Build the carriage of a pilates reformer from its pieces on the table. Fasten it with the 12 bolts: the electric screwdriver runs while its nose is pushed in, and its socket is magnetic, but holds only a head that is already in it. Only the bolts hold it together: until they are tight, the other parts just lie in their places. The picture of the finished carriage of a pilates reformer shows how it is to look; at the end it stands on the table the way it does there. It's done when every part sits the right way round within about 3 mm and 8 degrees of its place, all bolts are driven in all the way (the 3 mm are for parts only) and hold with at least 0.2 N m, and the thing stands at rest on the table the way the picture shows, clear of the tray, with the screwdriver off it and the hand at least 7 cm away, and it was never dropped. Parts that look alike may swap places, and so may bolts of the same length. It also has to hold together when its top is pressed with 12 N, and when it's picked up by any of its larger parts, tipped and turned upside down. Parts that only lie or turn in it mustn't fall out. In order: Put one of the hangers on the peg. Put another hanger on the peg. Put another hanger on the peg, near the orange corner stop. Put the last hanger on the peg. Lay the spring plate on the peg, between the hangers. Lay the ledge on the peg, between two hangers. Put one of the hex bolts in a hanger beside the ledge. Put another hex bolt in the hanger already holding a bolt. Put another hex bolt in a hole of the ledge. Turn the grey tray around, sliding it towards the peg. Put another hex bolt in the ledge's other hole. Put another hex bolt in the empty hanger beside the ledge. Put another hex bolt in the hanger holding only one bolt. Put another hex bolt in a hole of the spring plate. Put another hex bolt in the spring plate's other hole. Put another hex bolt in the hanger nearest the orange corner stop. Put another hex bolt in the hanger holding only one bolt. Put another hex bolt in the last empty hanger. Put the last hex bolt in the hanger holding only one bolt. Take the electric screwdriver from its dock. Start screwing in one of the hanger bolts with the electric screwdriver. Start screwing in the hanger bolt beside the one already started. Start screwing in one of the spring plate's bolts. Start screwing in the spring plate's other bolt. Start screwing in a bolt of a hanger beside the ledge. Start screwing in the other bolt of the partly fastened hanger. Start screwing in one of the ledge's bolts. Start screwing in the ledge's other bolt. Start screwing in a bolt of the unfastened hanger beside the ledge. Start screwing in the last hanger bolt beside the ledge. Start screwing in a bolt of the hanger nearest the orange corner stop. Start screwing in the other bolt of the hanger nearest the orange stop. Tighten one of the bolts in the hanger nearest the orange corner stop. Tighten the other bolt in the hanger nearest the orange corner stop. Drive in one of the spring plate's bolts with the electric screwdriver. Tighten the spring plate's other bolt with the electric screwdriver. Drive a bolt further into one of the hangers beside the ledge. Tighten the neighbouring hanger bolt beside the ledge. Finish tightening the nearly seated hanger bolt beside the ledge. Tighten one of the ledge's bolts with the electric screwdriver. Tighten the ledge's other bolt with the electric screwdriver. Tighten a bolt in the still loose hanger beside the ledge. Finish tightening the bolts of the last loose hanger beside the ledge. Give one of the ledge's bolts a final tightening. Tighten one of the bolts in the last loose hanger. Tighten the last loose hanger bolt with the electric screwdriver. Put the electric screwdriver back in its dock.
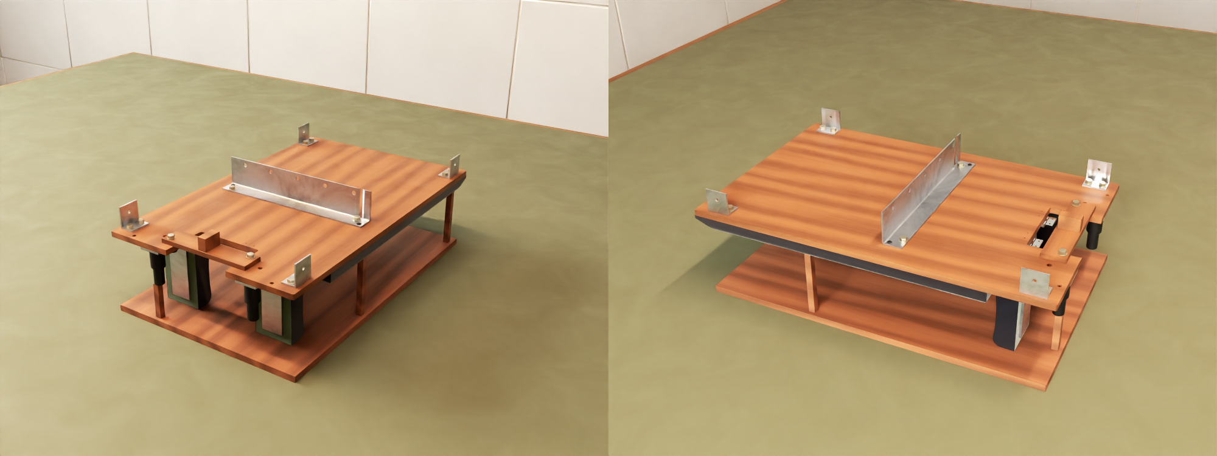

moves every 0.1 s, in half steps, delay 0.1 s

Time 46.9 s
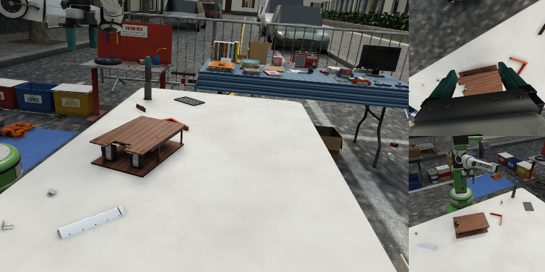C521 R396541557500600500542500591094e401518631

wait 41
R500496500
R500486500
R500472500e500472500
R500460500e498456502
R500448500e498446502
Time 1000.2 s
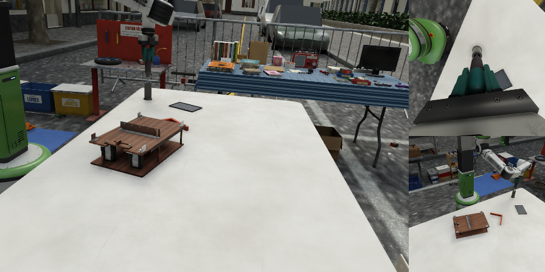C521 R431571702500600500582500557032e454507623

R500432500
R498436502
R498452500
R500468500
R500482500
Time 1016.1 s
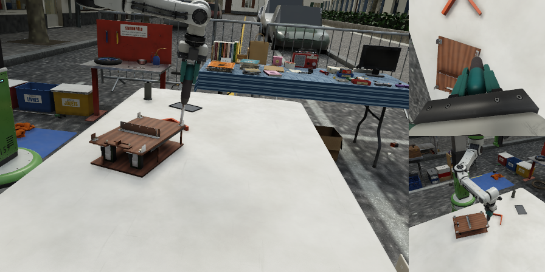C521 R490561545489599509599510510032e415493529

hold
hold
R495500505496500497500
R488500512493500493500
R483498513492500490500
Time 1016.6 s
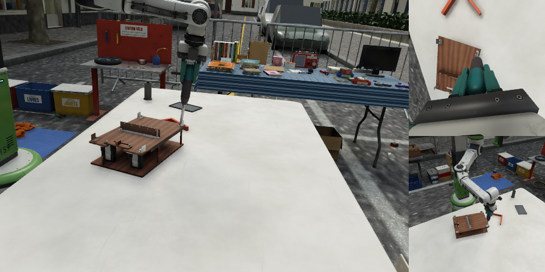C521 R489561545489599509599510510032e414493528

R481500513493500491500
R481500513493500491500
R483502513493500491500
R488502510
R497498506501500496500
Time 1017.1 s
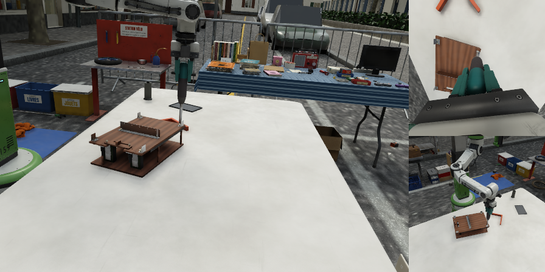C521 R485561549499600499600501509032e407492524

R500494502
R500490500
R500490500
hold
R502496498
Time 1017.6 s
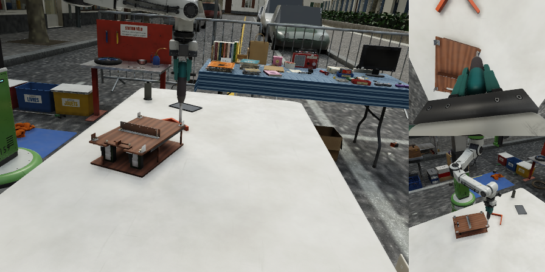C521 R484560549501600500600499509032e406492523

R505496497
hold
R502498500
R502500500
R500502500
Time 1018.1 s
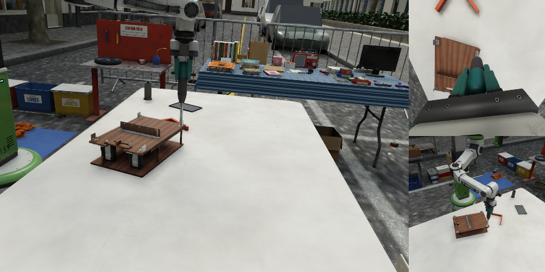C521 R485560549501600500600500509032e407491523

R500502500
hold
R500500500
hold
hold
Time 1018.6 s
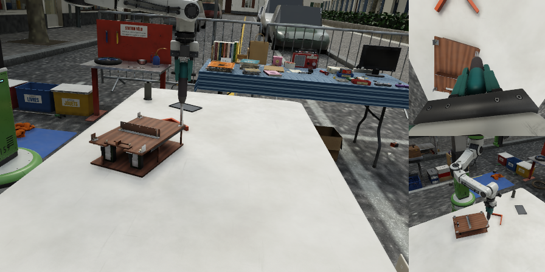C521 R485561549500600500600500509032e407492523

hold
hold
hold
hold
R500500500500494500500
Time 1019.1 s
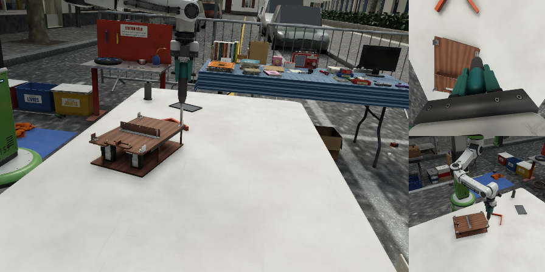C521 R485561549500600500600500509032e407492523

R498500502500462500500
R496500501500426500500
R496500499500410500500e498500498
R498500498500420500500
R501498496498484500500
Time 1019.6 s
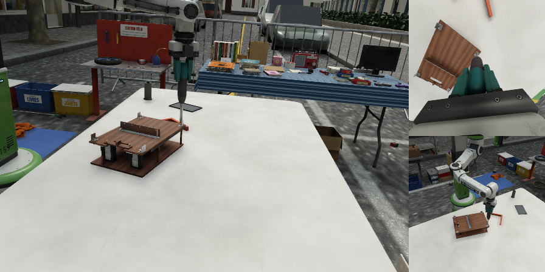C521 R485561549500600501585499552032e407491523

R502496498498554500500
R502496502500588500500
R504496503500586500500
R502494502500554500500
R500492502500526500500
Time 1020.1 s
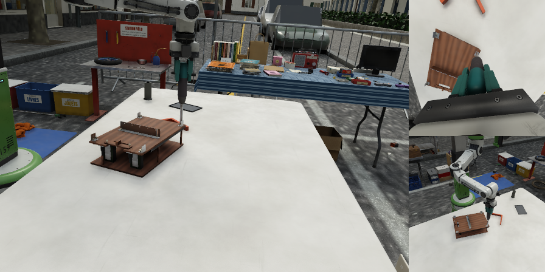C521 R485561549500600500598500518032e407492523

R498492502500542500500
R498496502500566500500e496512501
R498500500500550500500
R498504498500512500500
R500502498500464500500
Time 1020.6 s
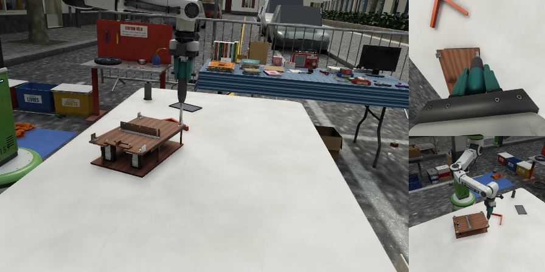C521 R485560549500600500598500478032e407493524

R500498500500432500500
R500494500500448500500
R500492502500488500500
R500494502500536500500
R500498502500568500500
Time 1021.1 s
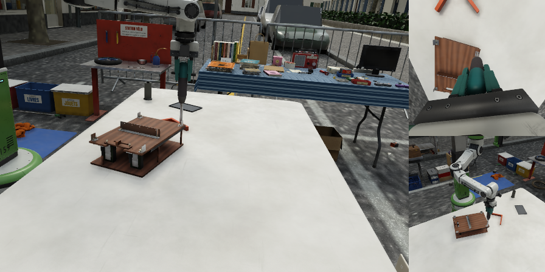C521 R485560549500600500600500507032e407492524

R500500500500552500500
R500502502500512500500
R498500500500464500500
R498498500500432500500
R498496500500448500500
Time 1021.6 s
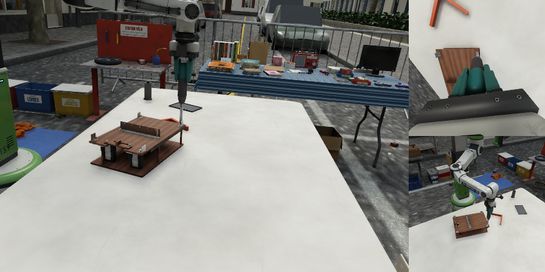C521 R485561549500600500599500486032e407493524

hold
hold
hold
hold
R500498500
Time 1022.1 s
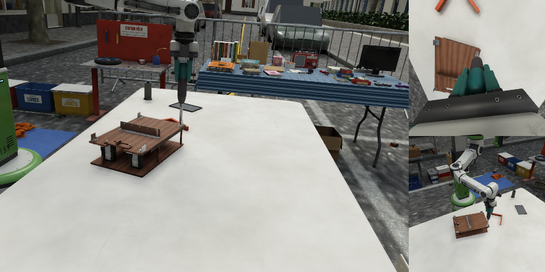C521 R485561549500600500600500509032e407492523

hold
hold
R500498500
R500500500
hold
hold
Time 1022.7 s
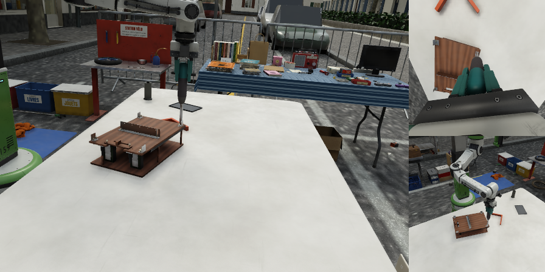C521 R485561549500600500600500509032e407492524

hold
hold
hold
hold
hold
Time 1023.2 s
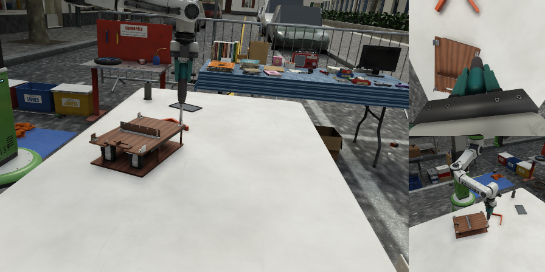C521 R485561549500600500600500509032e407492524

R502500500
R502500502
hold
hold
R498500500
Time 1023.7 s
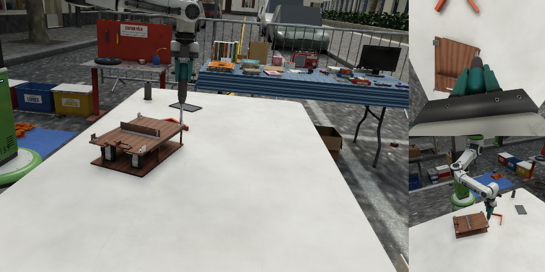C521 R485561549500600499600500509032e408492524

hold
R498500498
hold
R500500498
R502500498
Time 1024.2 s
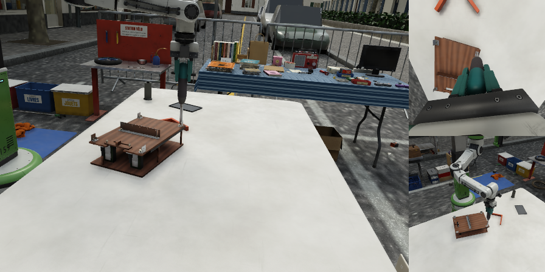C521 R485561549500600500600500509032e407492524

R504498501
hold
hold
hold
hold
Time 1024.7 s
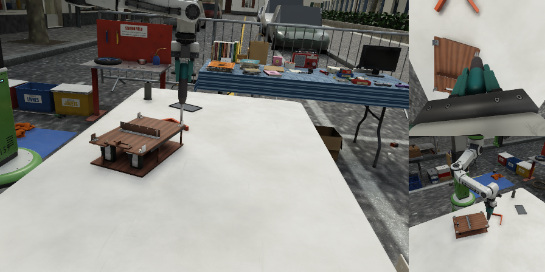C521 R485561549500600500600500509032e408492524

hold
hold
hold
hold
hold
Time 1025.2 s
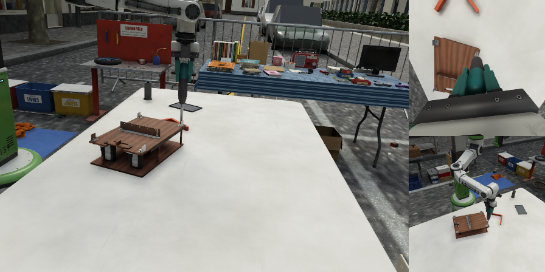C521 R485561549500600500600500509032e408492524

hold
R498498502
R495498503
R496498501
hold
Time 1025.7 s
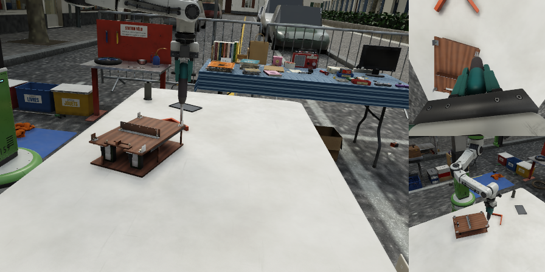C521 R485561549500600499600500509032e407492524

hold
R498498502
hold
hold
hold
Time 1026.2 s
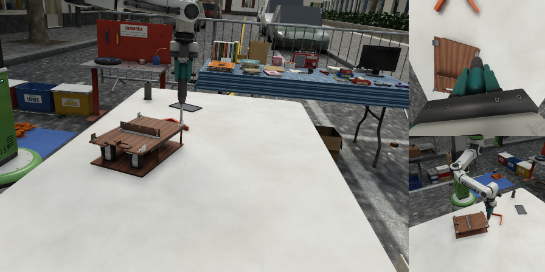C521 R485561549501600499600499509032e407492523

hold
R500500500
R502504500
R500508500
R500510500
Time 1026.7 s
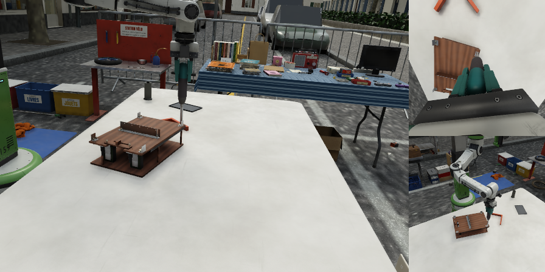C521 R485561549500600499600500509032e407492524

hold
R500506500
hold
R498502502
R498498502
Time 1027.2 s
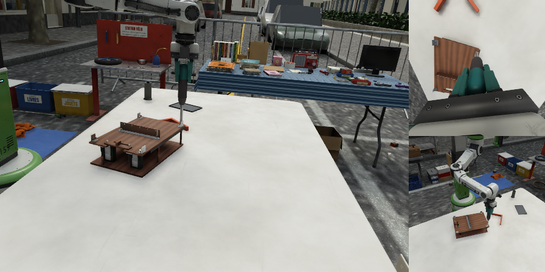C521 R485562549500600499600500509032e408492524

R500496502
R500498500
R500502500
R500508500
R500510502
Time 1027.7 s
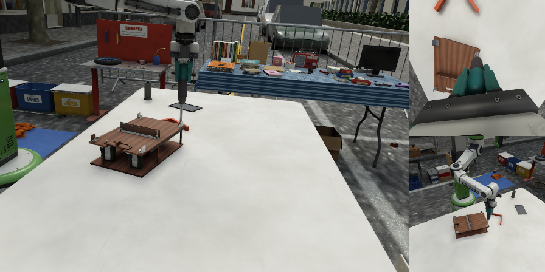C521 R485562549500600499600500509032e407492524

hold
hold
hold
R498502500
R500496500
